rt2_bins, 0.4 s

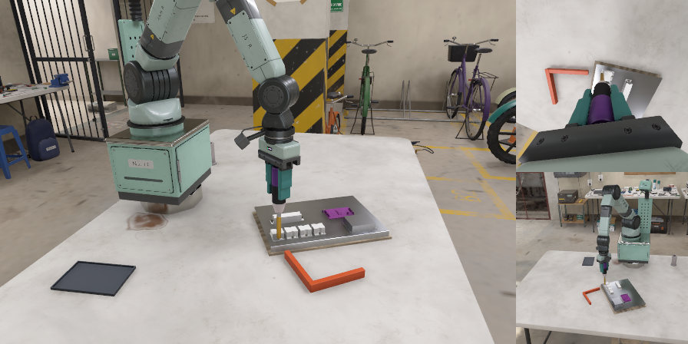R 391 -188 917, -1 -1 -100, -75 66 0, 33. Camera 550 -932 1271, -25 89 -37, 97 26 -2

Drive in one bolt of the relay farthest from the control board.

0 128 128 125 128 128 128 253
